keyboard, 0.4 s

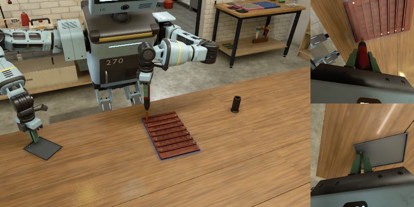R -558 816 882, 1 100 0, 89 0 -46, 9. L -35 649 1032, 0 100 0, -14 0 -99, 30. Base. Camera 1604, 1 57 82, 100 -1 0

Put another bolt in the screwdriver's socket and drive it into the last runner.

L> f5 x30
